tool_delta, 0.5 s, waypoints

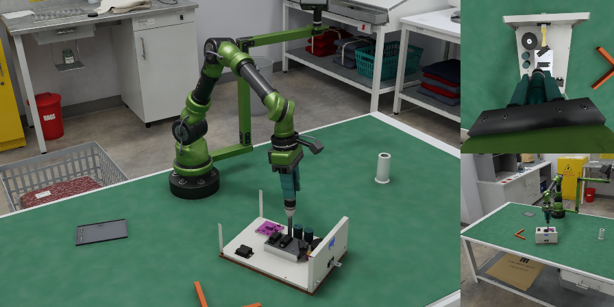R 128 705 1149, 12 99 -6, -45 0 -89, 30. Camera 905, -2 46 89, 100 4 0

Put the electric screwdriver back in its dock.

R500500501500500500470
